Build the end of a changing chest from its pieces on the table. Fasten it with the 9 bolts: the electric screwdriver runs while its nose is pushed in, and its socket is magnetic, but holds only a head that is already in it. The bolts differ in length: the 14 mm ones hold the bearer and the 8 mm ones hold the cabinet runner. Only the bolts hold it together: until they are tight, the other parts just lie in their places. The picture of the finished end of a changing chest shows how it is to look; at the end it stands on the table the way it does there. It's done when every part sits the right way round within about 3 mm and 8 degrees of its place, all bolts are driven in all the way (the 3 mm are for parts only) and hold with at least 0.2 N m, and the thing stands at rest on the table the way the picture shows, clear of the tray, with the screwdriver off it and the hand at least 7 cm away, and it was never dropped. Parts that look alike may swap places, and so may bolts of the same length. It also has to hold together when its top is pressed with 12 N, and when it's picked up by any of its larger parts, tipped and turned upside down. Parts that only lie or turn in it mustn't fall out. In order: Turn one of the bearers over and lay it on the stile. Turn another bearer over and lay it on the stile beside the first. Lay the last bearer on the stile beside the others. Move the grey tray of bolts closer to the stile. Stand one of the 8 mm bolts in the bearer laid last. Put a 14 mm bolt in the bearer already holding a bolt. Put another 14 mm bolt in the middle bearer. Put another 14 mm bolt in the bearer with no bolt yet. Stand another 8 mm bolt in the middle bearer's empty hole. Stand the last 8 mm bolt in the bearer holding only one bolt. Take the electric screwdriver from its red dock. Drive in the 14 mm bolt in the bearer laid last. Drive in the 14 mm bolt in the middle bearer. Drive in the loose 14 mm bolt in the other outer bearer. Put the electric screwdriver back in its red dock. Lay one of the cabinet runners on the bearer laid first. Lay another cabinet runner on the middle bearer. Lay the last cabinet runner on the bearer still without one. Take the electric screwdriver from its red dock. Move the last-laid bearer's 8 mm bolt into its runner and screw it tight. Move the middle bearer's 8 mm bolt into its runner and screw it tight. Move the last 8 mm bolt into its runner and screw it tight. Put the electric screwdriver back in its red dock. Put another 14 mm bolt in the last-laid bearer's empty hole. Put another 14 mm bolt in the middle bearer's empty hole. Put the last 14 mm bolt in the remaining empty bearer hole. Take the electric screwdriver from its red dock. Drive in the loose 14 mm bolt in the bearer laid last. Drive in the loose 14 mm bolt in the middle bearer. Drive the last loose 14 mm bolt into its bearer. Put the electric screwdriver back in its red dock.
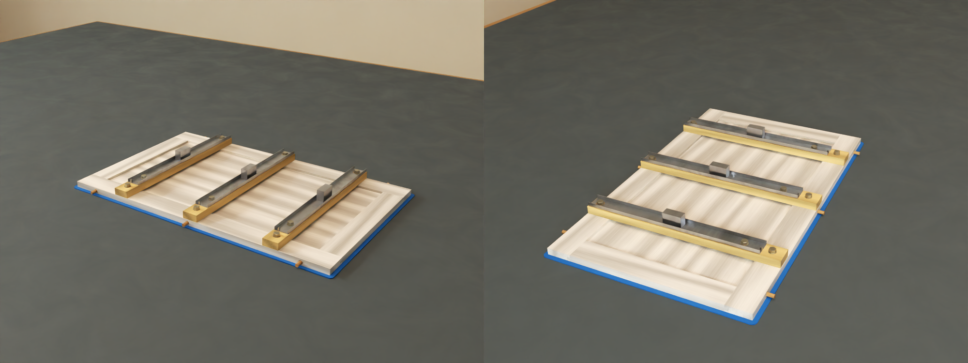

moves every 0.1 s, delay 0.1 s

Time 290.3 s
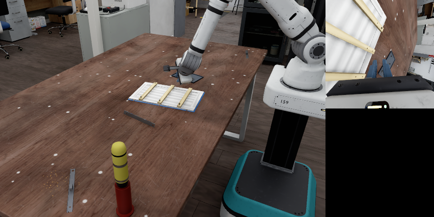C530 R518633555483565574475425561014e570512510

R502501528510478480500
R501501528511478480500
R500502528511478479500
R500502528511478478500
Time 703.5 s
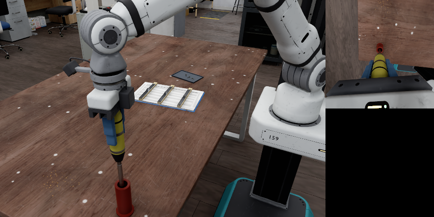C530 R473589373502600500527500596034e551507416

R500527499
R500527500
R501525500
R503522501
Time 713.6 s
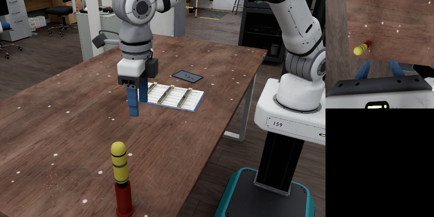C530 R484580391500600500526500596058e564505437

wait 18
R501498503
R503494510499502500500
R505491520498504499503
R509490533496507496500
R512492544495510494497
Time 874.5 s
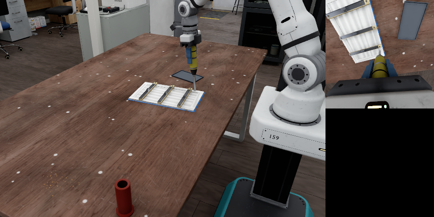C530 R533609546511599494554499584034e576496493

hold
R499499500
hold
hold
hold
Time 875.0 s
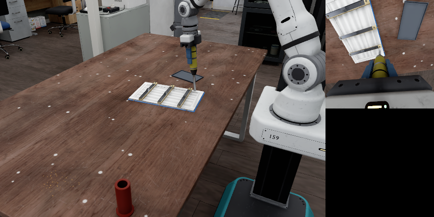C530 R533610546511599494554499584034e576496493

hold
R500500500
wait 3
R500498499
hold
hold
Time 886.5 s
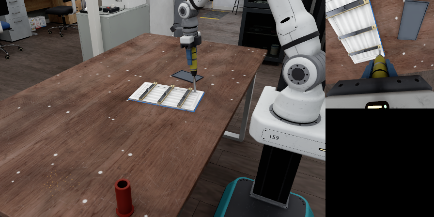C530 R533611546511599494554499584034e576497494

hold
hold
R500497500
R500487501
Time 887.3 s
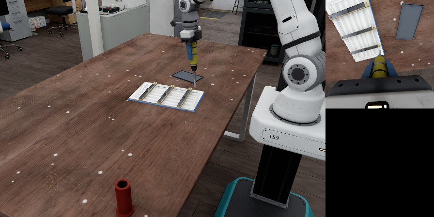C530 R533605546511599494554499584034e578495492

hold
hold
hold
hold
hold
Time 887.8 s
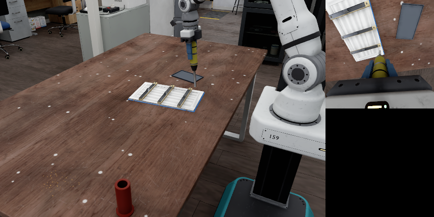C530 R533605546511599494554499584034e578495492

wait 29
R500495499
R499486496500499500500
R495478487500497500500
R489473473500494500500
R484474461500492500500
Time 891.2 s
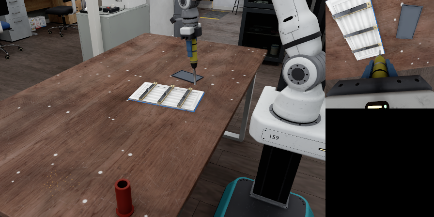C530 R533600544511599494552499585034e579493489

R483476452500490500500
R484480450499488500500
R483483451499488500500
R482486452499487500500
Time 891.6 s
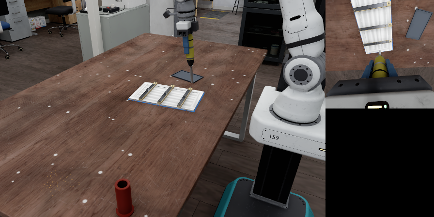C530 R526591526512599496540499592034e582488477

R482487452500487500500
R482488451500486500500
R481489450499486500500
R481490450499486500500
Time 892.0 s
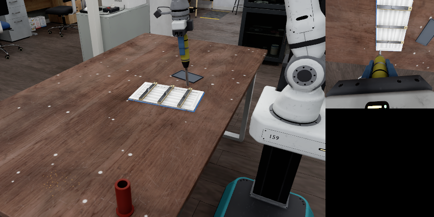C530 R519586507512599499522499597034e584485467

R481490450499486500500
R481491449500485500500
R480492448500485500500
R479493448500486500500
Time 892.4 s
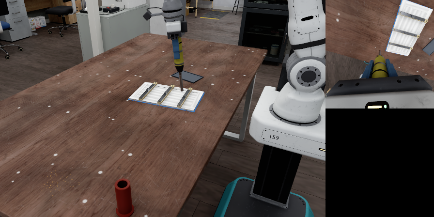C530 R511582486513599501502499600034e584484460

R479494449499486500500
R479494449499486500500
R481495448499486500500
R483495448500486500500
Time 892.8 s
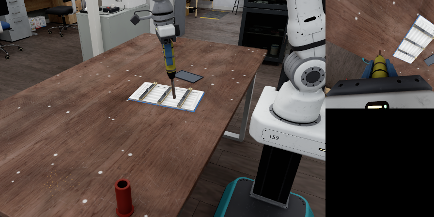C530 R503580465512599503482499598034e580485454

R483495448500487500500
R482495448499488500500
R482496449499488499500
R481497450499488500500
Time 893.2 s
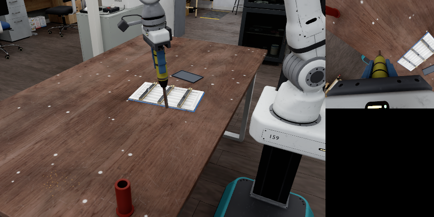C530 R496578444512599506464499593034e576486448

R481499450500489500500
R480500450500489500500
R480500449500490500500
R480500449499490500500
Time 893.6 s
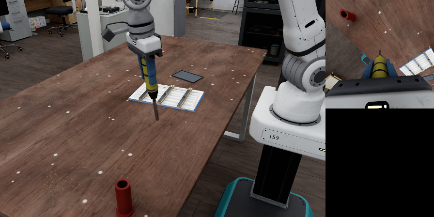C530 R488578423511599508449499586034e568491440

R480499449499491500500
R480500450499491500500
R481502450500492500500
R482504450500493501500
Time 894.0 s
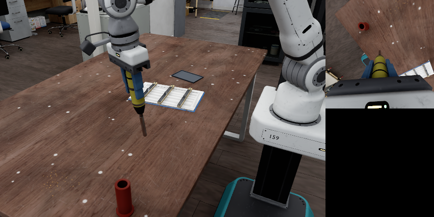C530 R480578402510599508438500579034e558498430

R482506449500493501500
R483508451499493500500
R484510457499494500500
R487511467500496500500
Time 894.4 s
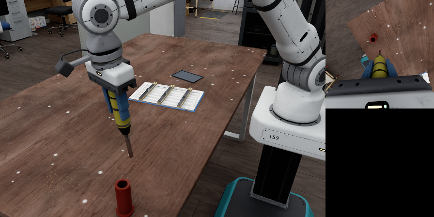C530 R473580382509599510430500572034e549509418

R492510479
R496508490500499500500
hold
R500499500
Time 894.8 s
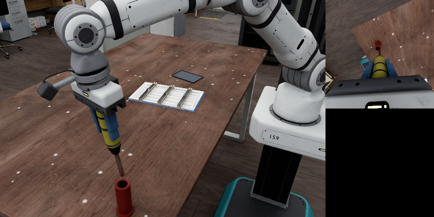C530 R469585372509599510428500569034e544518412

hold
hold
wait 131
R501496504
R502491511500501501500
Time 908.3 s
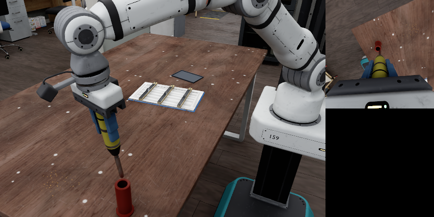C530 R469585372509599510428500569034e544518412

R503487523499503501500
R504486538499506501500
R505489550499508500500
R506493556499509500500
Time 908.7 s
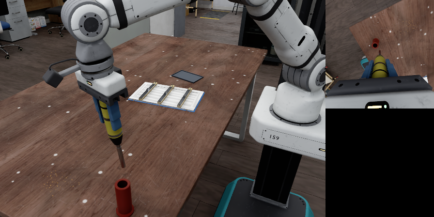C530 R470582378508599509429499571034e547511417

R507496556500509501500
R507496554500509501500
R508497554500509501500
R508498555499510501500
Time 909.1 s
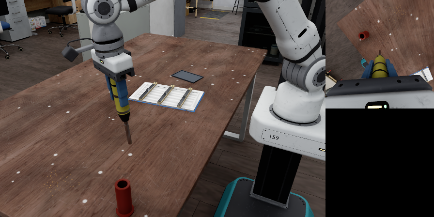C530 R472580403508599506440500580034e553502429

R509500556499511501500
R509500556500511501500
R508502555500511501500
R507502556500511501500
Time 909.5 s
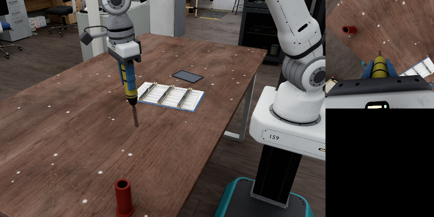C530 R476580425507600504453500588034e559495440

R507502556500511501500
R508502556500512501500
R509502555500512501500
R508503555500512501500
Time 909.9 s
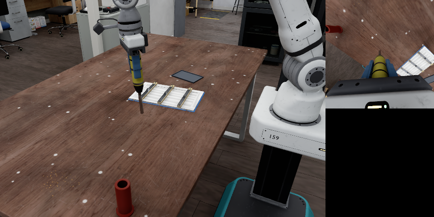C530 R479582448506600502468500595034e563493449

R507504555500512501500
R507504554500512501500
R508503555500512501500
R509503555501512501500
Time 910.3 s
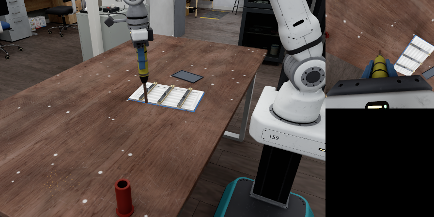C530 R482584471504600500485500599034e565492458

R509506556501512501500
R508508556501512501500
R508509556500512501500
R507510555500511501500
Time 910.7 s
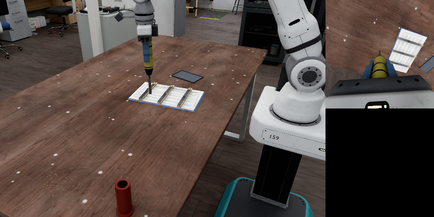C530 R485586493503600500502500600034e565493466

R506511553501511502500
R505515551501510502500
R505518546501509501500
R505521540500508501500
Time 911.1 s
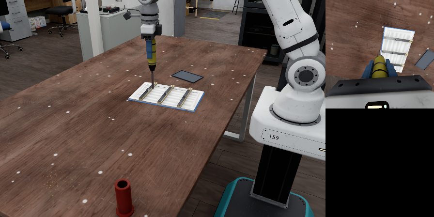C530 R488592515501600500517500599034e563496476

R504521530500506501500
R503518518
R502514508501501500500
R501506503
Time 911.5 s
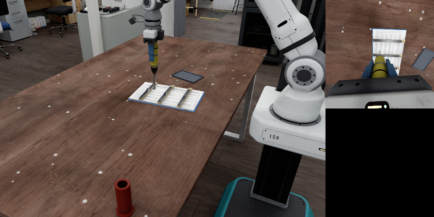C530 R489600529499600500525500597034e560501484

hold
R500498500
hold
hold
hold
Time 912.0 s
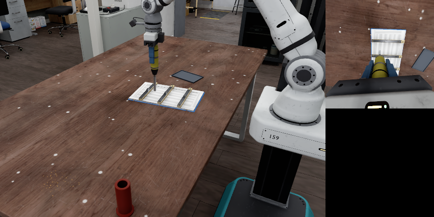C530 R489602529500600501526499597034e560502485

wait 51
R500496504
R499492513500501500500
R499491526
R499493539
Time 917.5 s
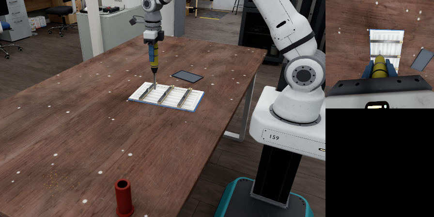C530 R489601533500600501526499596034e559502485

R500497547
R501501552
R501504548500500500500
R500507541
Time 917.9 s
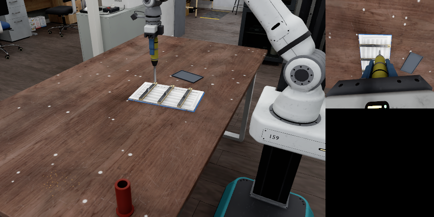C530 R489600552500600500526500596034e557509495

R499509529
R500510518
R501507509
R501503503
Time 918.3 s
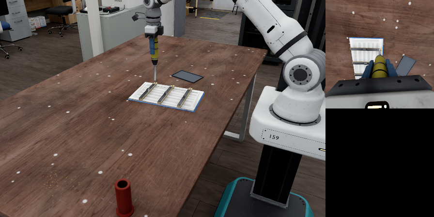C530 R489604563500600500526500596034e555517503

hold
hold
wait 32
R499499500
R499501501
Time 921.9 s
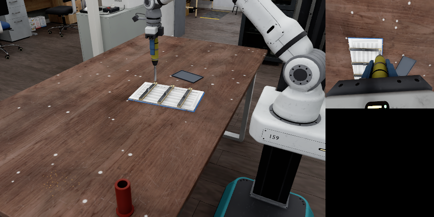C530 R489605563500600501526499596034e555517504

R499502501
R499501501
R500500500
hold
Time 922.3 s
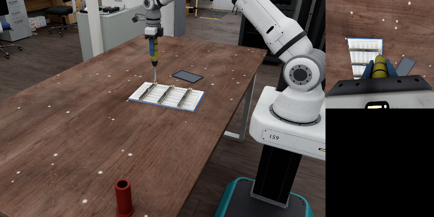C530 R489606564500600501526500596034e554518504

hold
R501499500
R501501500
hold
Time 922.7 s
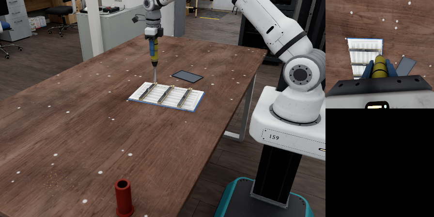C530 R489606564500600501526499596034e554518504

R500501500
R500501499
hold
R499502499
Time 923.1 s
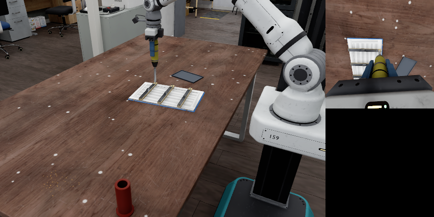C530 R489607564500600501526499596034e554518504

hold
R500503500
R500503500
R500503500
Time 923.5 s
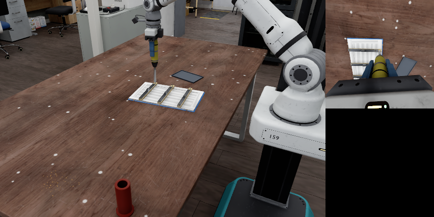C530 R489607563500600501526499596034e554518504

R500503500
R500504500
R500505500
hold
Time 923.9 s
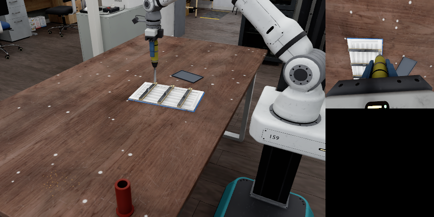C530 R489607563500600501526499596034e554519504

R500503500
hold
hold
hold
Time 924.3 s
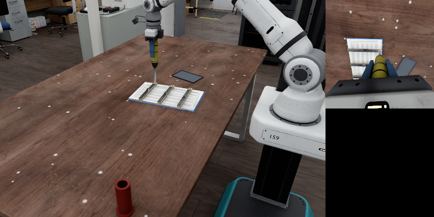C530 R489608564500600501526499596034e554519504

R500503499
hold
hold
R500504500
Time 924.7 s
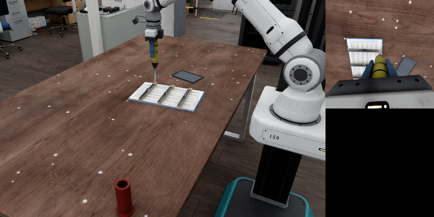C530 R489608564500600501526499596034e554519504

hold
R500504500
hold
hold
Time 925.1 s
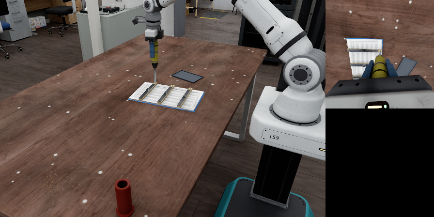C530 R489608564500600501526499596034e554519505

hold
hold
R500504499
hold
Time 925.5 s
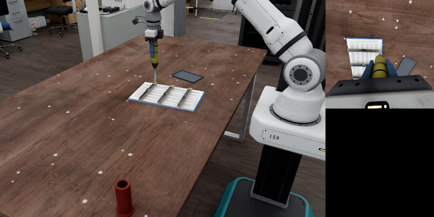C530 R489608564500600501526499596034e554519505

hold
R500503500
hold
hold
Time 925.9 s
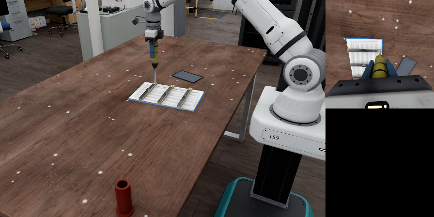C530 R489608564500600501526499596034e554519504

R500504500
hold
hold
hold
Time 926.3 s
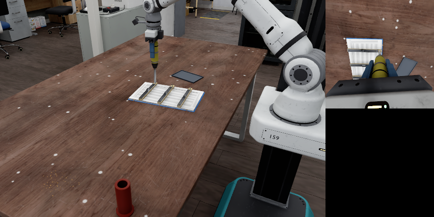C530 R489609564500600501526499596034e554519505

hold
R500504500
hold
R500504500
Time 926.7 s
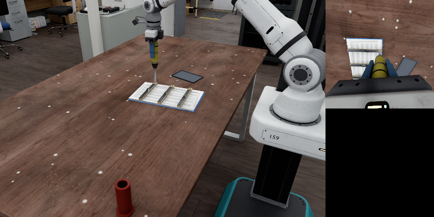C530 R489609564500600501526499596034e554519505

hold
R499504499
hold
R499504500
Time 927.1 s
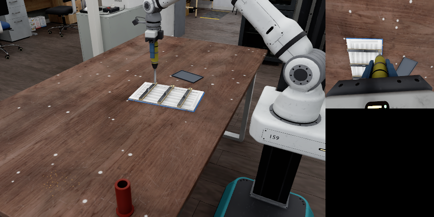C530 R489609564500600501526499596034e554519505

hold
hold
R500504500
hold
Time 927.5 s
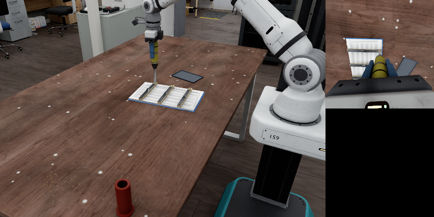C530 R489609564500600501526499596034e553519505

hold
hold
hold
hold
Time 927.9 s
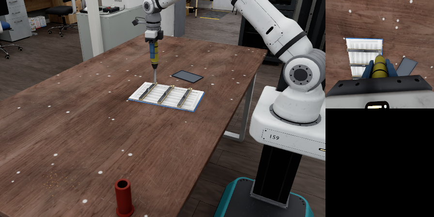C530 R489609564500600501526499597034e553519505

hold
hold
hold
hold
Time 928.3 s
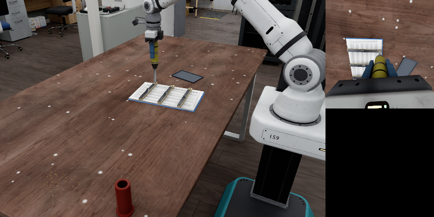C530 R489609564500600501526499596034e553519505

hold
hold
hold
hold
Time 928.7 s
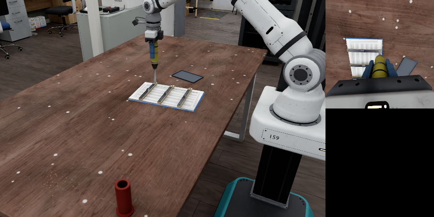C530 R489609564500600501526499596034e553519505

hold
hold
hold
hold
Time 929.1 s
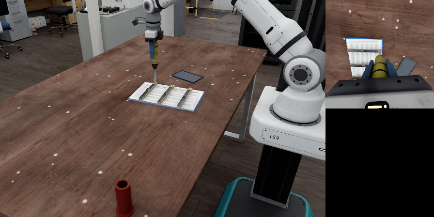C530 R489609564500600501526499596034e553519505

hold
hold
hold
hold
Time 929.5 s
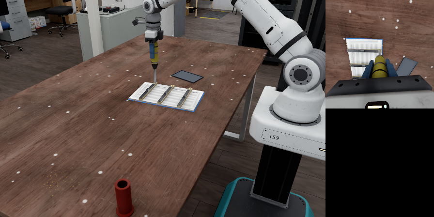C530 R489609564500600501526499596034e553519505

hold
hold
hold
hold
